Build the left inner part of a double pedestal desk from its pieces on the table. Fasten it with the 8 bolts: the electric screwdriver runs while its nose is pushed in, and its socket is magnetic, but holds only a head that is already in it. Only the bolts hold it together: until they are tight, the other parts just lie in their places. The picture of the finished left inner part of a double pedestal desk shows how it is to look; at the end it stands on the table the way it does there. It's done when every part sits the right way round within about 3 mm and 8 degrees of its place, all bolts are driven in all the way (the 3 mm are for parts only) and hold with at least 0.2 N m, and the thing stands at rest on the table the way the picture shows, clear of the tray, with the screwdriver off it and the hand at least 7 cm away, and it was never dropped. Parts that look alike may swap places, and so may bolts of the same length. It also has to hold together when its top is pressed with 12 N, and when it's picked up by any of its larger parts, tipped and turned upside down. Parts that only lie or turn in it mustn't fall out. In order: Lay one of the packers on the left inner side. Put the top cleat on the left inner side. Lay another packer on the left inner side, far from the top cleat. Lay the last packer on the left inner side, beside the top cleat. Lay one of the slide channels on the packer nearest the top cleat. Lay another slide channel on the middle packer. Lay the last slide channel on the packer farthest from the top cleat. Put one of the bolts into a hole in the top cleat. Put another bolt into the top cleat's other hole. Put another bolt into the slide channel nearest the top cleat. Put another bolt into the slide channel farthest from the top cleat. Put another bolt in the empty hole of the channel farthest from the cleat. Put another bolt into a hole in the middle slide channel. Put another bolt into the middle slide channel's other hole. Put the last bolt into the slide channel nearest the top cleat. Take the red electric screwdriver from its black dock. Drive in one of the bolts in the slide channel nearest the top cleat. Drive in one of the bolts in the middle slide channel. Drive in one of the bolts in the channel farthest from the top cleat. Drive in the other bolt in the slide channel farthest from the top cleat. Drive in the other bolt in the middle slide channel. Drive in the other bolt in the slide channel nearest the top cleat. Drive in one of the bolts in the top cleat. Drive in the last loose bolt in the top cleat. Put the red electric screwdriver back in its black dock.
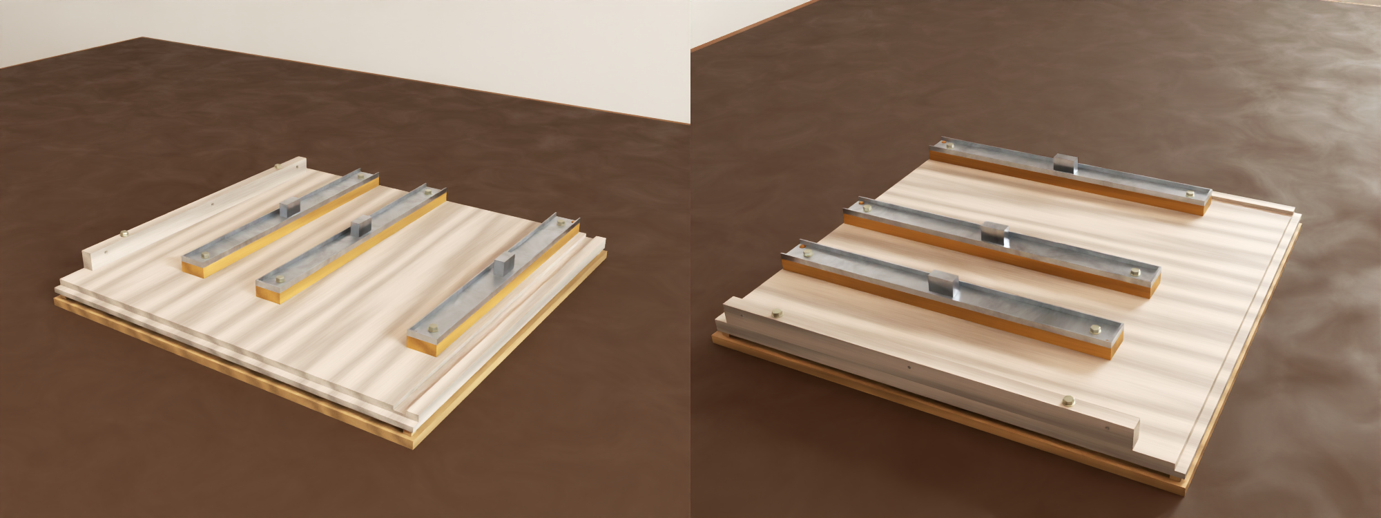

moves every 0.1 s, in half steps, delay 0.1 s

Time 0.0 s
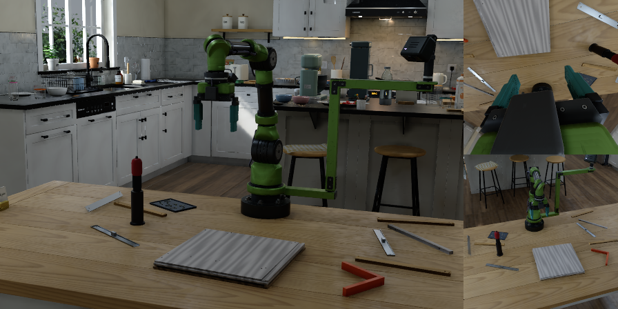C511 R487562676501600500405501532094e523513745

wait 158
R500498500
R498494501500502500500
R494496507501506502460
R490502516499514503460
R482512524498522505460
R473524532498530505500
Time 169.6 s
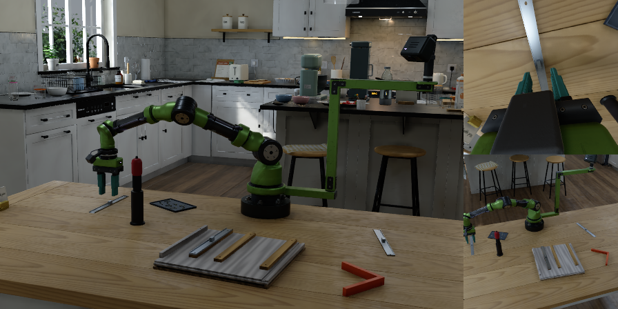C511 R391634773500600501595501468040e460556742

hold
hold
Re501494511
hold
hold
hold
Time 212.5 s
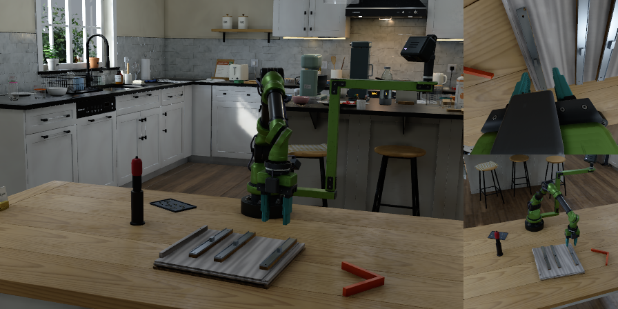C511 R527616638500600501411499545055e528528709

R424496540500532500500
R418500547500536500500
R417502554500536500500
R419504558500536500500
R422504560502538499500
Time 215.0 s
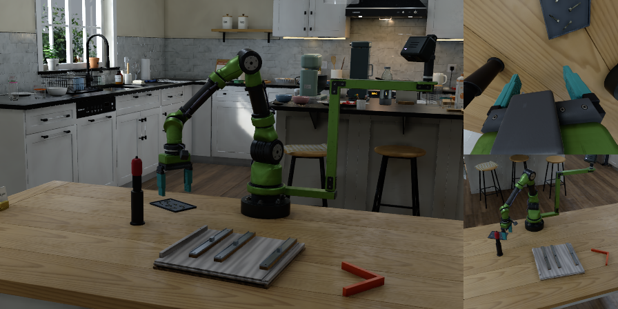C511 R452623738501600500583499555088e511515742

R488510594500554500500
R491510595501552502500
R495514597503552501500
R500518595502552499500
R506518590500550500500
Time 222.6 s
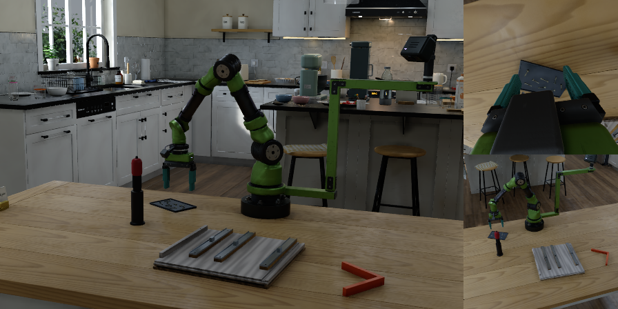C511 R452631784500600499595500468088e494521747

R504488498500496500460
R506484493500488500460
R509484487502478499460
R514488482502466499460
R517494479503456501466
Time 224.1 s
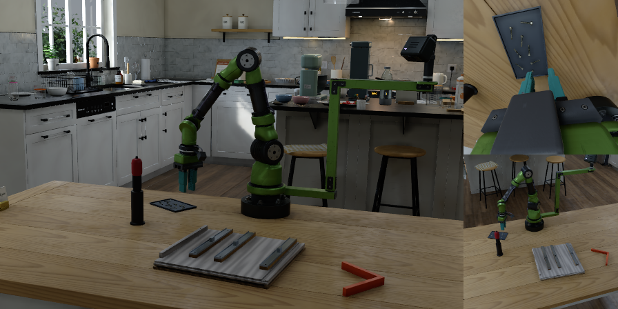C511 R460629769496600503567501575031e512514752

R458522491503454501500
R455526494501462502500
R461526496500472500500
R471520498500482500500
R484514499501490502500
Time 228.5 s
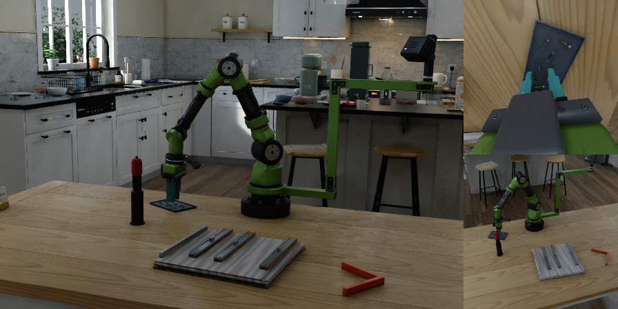C511 R448637767494600503533500594031e497519748

R499518498
R499522498
R500520500
R500516500
R499510498
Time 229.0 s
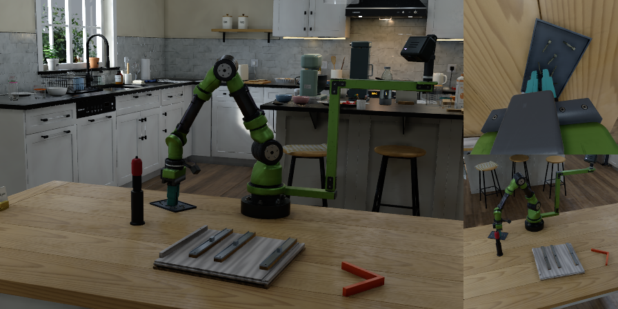C511 R448642767494600503533499594011e492521747

R500506500
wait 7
R500500500500500500490
hold
hold
hold
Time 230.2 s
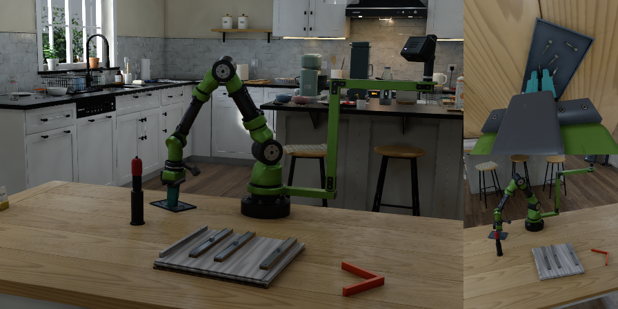C511 R448643767494600502533500594011e492522748

hold
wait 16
R500496500
R500492500
R505482497499502498500
R514468491497504495500
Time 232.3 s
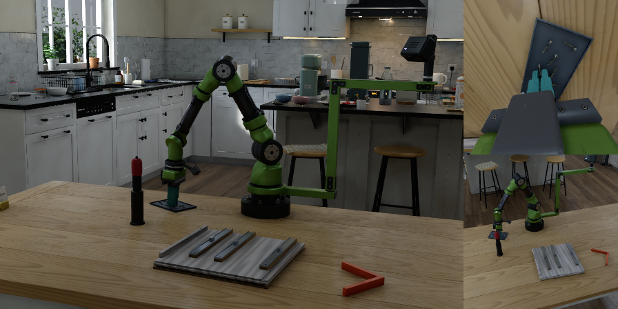C511 R448641767494600502533500594006e494521748

R525456482494506487500
R539446471492510482500
R551446458488514475500
R562454449483518468500
R569464439481522465500
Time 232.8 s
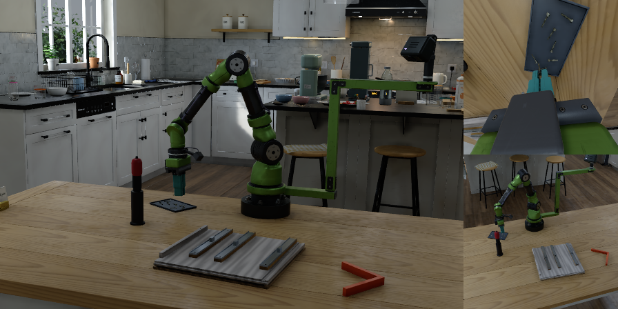C511 R456630760507600496541501591006e504516748

R573472429478524462500
R569480421473524462500
R561486414472524463500
R553490409470526463500
R544488405468526464500
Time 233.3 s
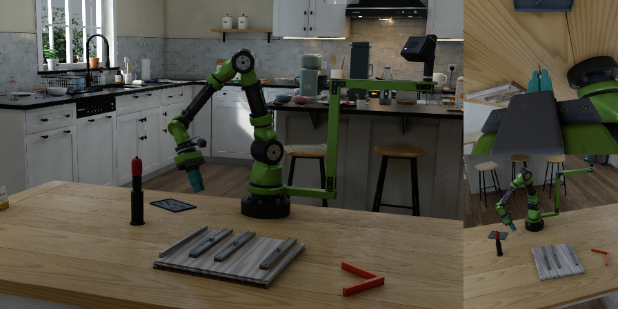C511 R474622740536589470560503580006e507515749

R536490402466526465500
R531494402465528468500
R524496400464528470500
R514500398462528471500
R507504397461528474500
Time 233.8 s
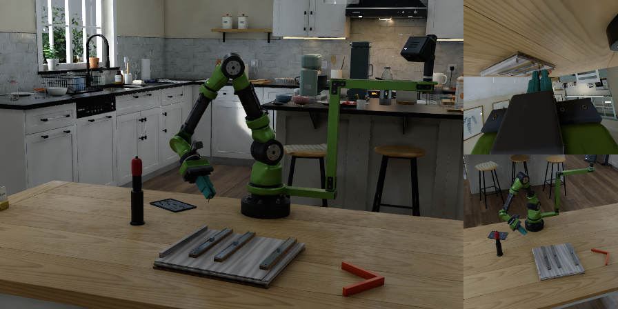C511 R484620714548560436579503562006e497520743

R506504398462528476500
R505506407464526479500
R501512422470522483500
R499516441476516487500
R498516459483512492500
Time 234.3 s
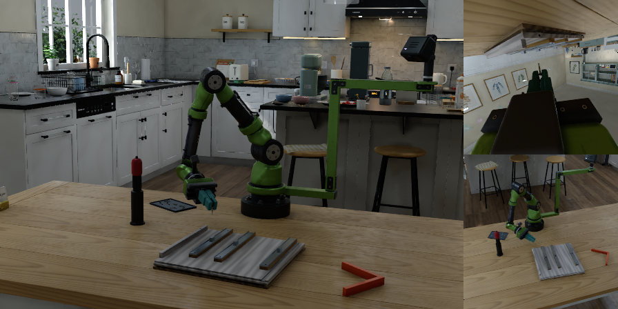C511 R485622687539523411592501540006e479534734

R498514477491508495500
R498510492
R499508498
hold
hold
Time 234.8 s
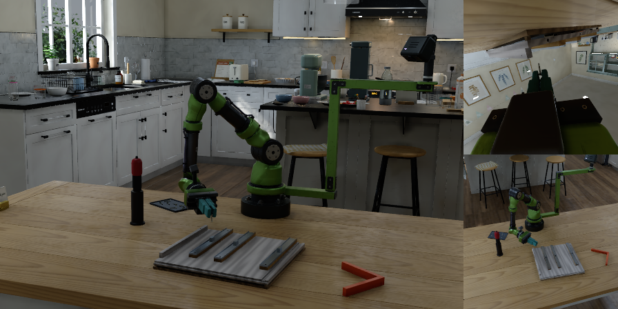C511 R485625683535517408593500536006e475538732

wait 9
R497500499
R486502493
R473506490
R468508488
R468506488
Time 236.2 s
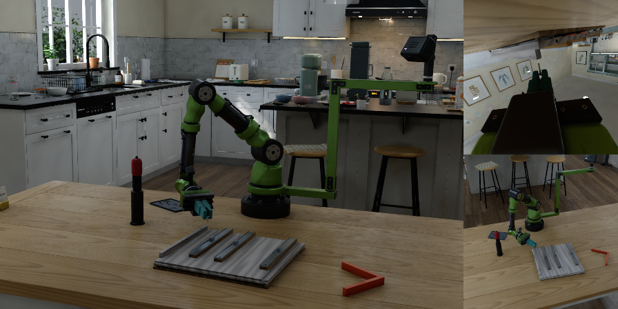C511 R481626681536517408593500536006e475539732

R478504490
R489506494
R495508498
R498508501
R500506500
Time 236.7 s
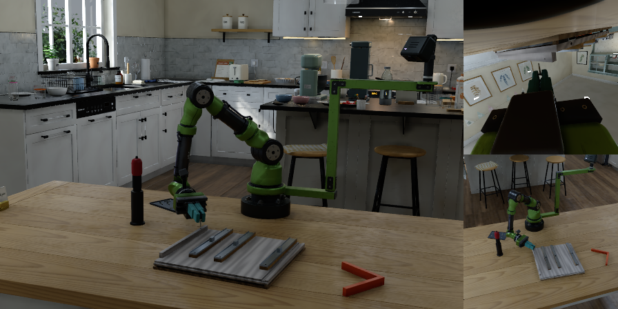C511 R477627680535517408593500536006e473542731

R500506500
R500506500
R500506500
hold
R500502500
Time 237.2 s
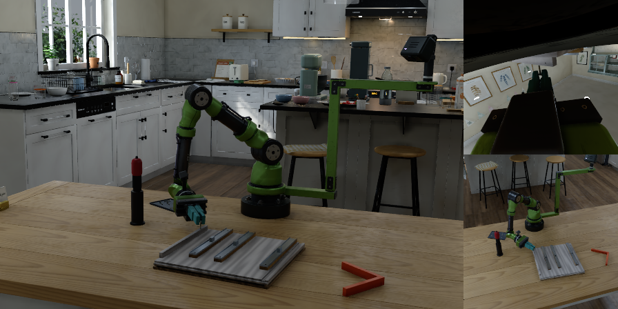C511 R477629680535517408593500536006e472543730

hold
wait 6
R500504500
R500508500500500500514
R500508500500500500507
hold
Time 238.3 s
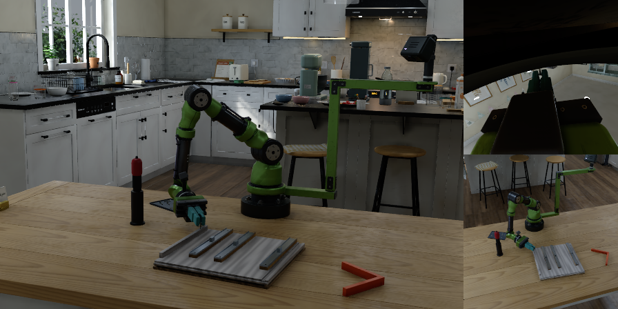C511 R477630680535517408593500536006e471544730

hold
hold
hold
hold
hold
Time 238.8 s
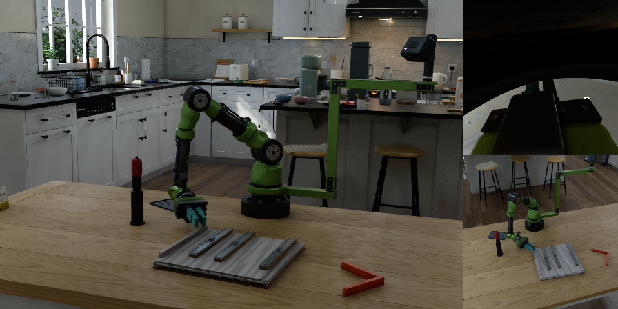C511 R477630680535517408593500536013e471545730

hold
hold
hold
Re493498519
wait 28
R498496501
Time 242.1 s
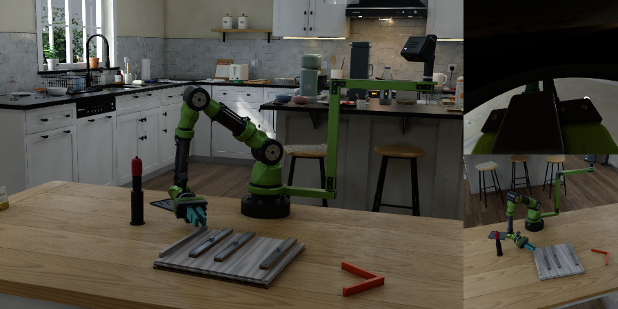C511 R477630680535517408593500536013e470544732

R499492503501500502500
R498486510503498505500
R497478517506494508517
R491476528510488513500
R486476542514484520500
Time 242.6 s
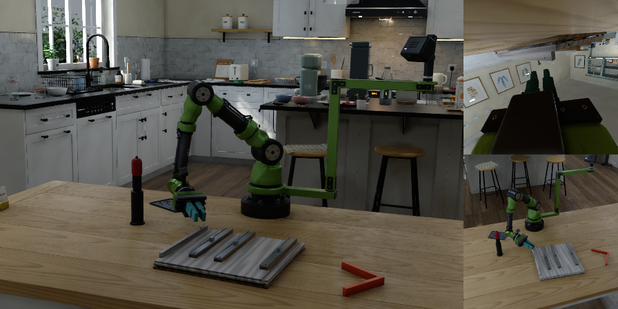C511 R476627683537522410592503539013e473540734

R483480559519480526500
R486484570523476531500
R487492577525474535500
R484498578526474537500
R477498579528474536500
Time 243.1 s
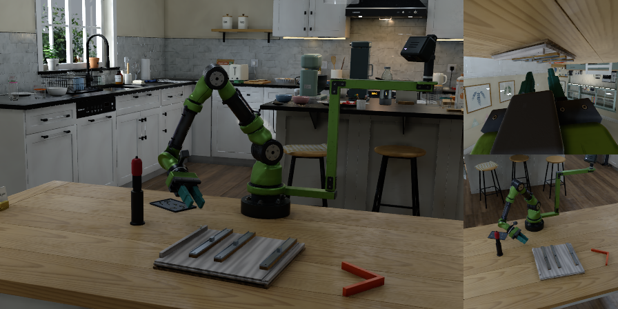C511 R472622703544553428577519561030e487526741

R474498581528474536500
R473500583528474536500
R473502583528472536500
R473506583528472536500
R473508583526472537500
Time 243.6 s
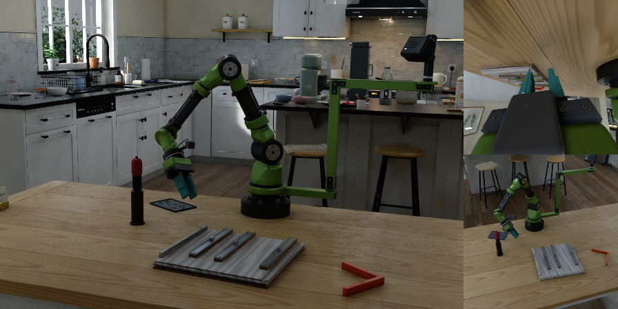C511 R465623725535583456551522583030e498519745

R473512583526474537500
R470514582528474536500
R470520582527474534500
R472524582527474534500
R473530574524476533500
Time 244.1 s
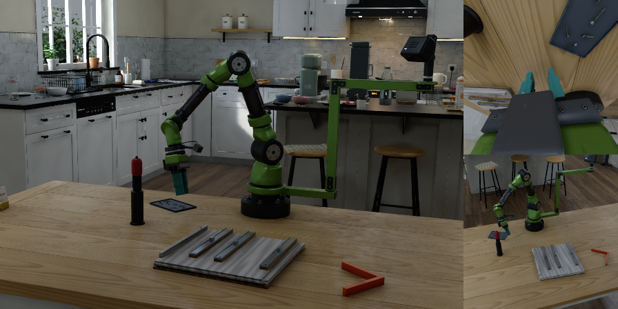C511 R457627748512598485522512597030e505516748

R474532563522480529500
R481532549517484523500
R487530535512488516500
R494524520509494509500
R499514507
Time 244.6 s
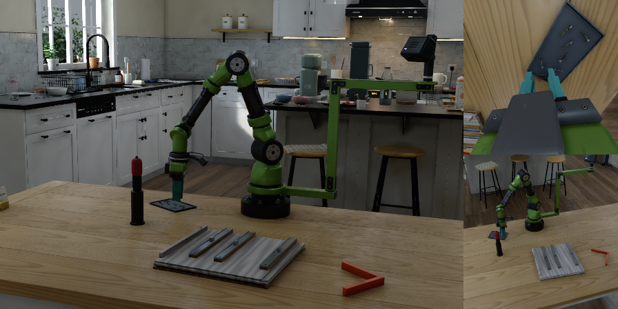C511 R452635760495600499508501600030e503517748

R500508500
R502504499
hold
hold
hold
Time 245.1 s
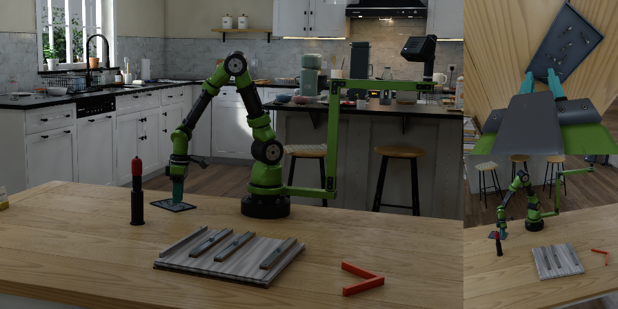C511 R453636760494600500508500600030e501517748

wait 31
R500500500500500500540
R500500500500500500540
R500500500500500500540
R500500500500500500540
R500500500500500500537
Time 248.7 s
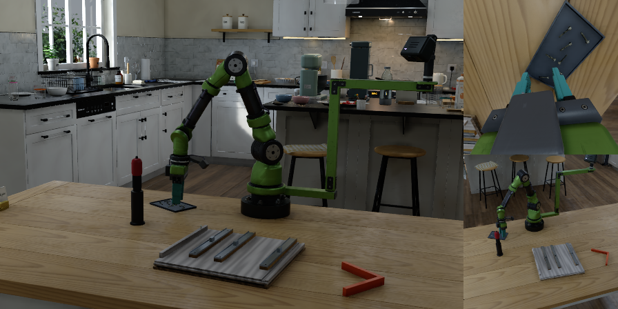C511 R453636760494600500508500600062e501517748

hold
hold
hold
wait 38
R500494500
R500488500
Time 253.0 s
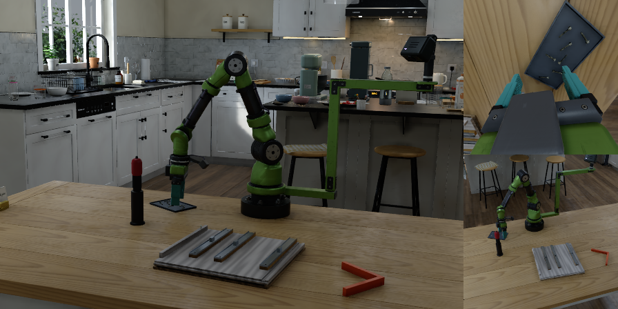C511 R453636760494600500508500600084e501517748

R498484501500506500500
R499480503500514500460
R498480505500524500460
R497482504500532500460
R496486506500540500500
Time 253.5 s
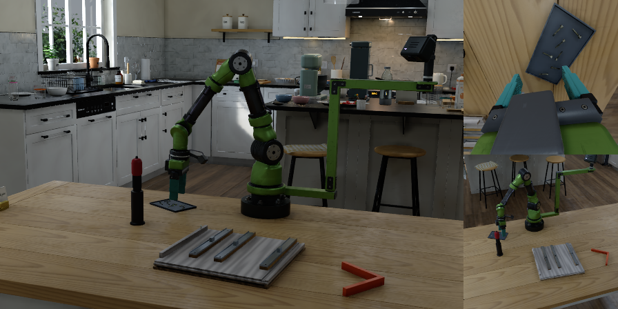C511 R452631761494600501524500597084e506516748

R495490509500548500500
R497494508500552500460
R497496508500552500500
R495496509500552500500
R493496510500552500500
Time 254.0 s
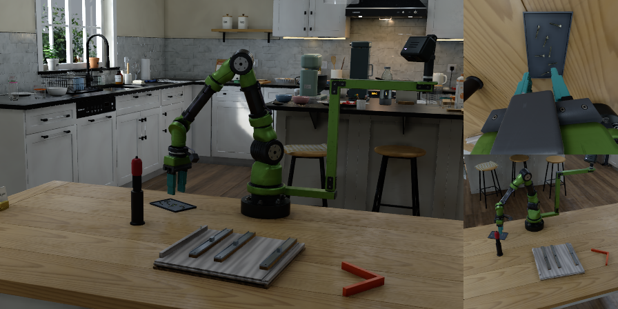C511 R451629763495600504563500578035e506516746

R493496510501552502500
R497496508500552500500
R497496508500554500500
R495498509500554500500
R495500509500552500500
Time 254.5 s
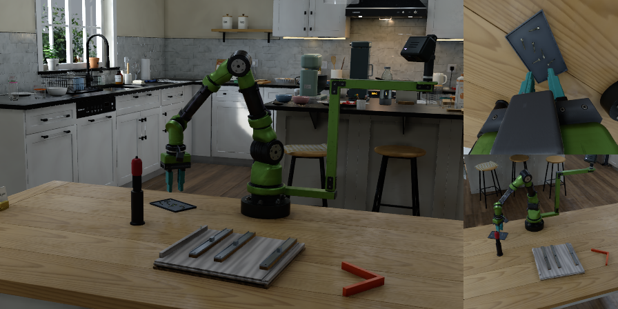C511 R450628766498600506595500532030e504517742

R496500511500552500500
R497500508500552500500
R494498507500552500500
R494500507500552500500
R496500506500552500500
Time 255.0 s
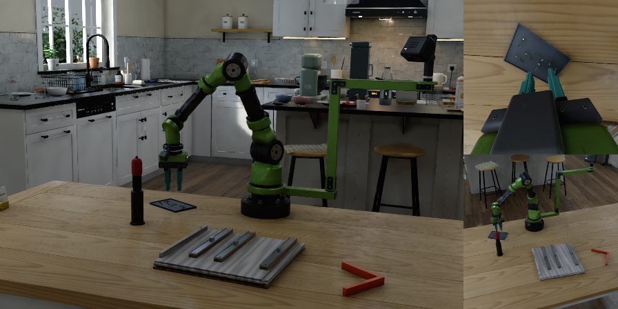C511 R449628768501600506599500488030e501519738

R498500505500552500500
R497500508502552499500
R497500508502552499500
R497502508500552500500
R495502509500552500500
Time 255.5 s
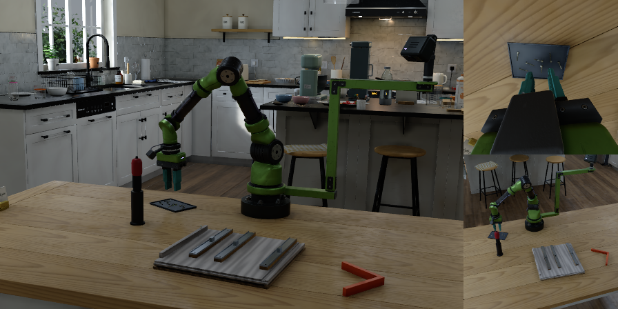C511 R448628770505600505578499437030e496524732

R495500509500552500500
R497498508500552500500
R497500508501552502500
R497500508500552500500
R496500506500552500500
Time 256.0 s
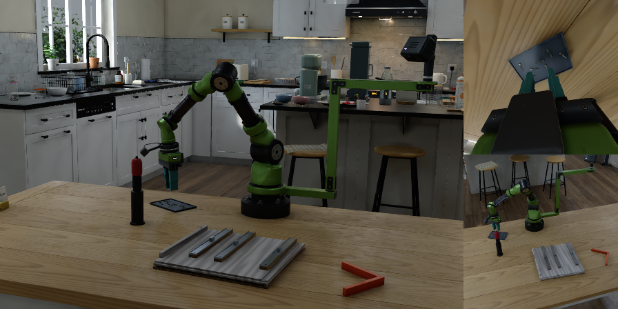C511 R447628772506600503543500410030e492527728

R494502507500552500500
R494502507500552500500
R495502509500552500500
R494502507500552500500
R494502507500552500500
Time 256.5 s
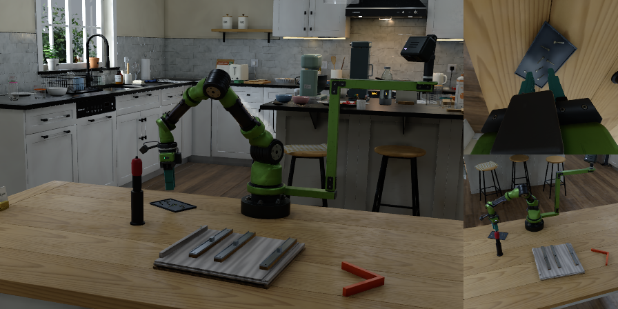C511 R445628774507600499488499401030e485534723

R496504506500552500500
R494506507500552500500
R494506507500552500500
R495508509500552500500
R495510509500552500500
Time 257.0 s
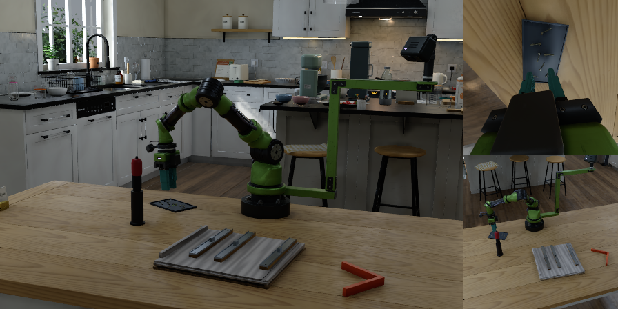C511 R444630776506600495442499419030e480541720

R494512507500552500500
R494512507500550500500
R494512507500546500500
R496514506500542500500
R497516504500532500500
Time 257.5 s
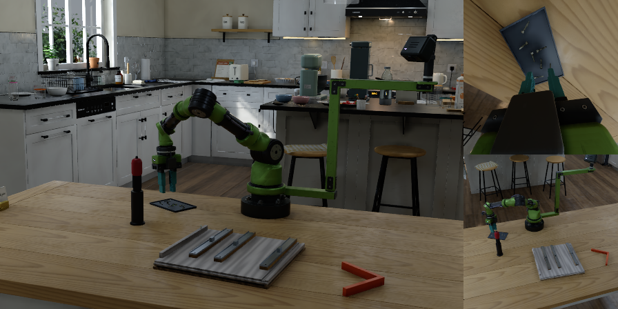C511 R442633778503600493412499453030e475549718

R496516502500522500500
R496512502500514500500
R499508503
R501504502
hold
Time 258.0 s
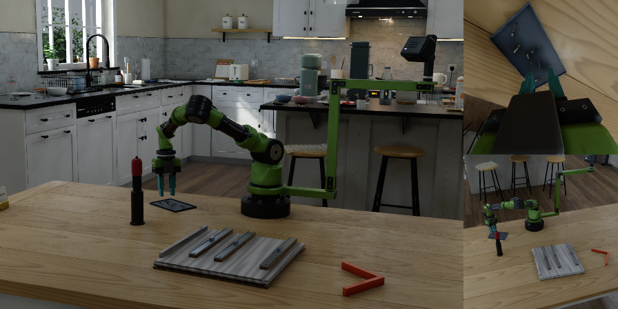C511 R442636779502600493407500464030e473552718

hold
R500500500
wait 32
R500502500500500500482
R500510500
R500520500502498499500
R500524500
R500524500
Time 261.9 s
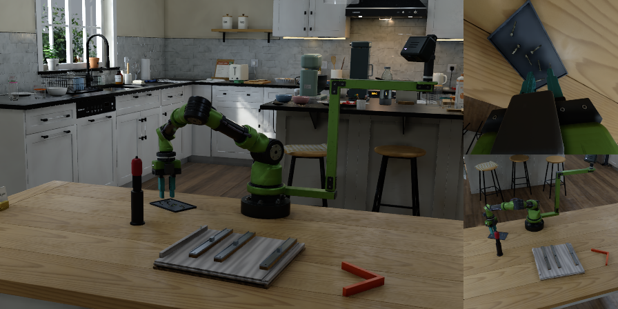C511 R442639779503600493407500463013e471554718

R500518500
R500512500
R500506500
R502504499
hold
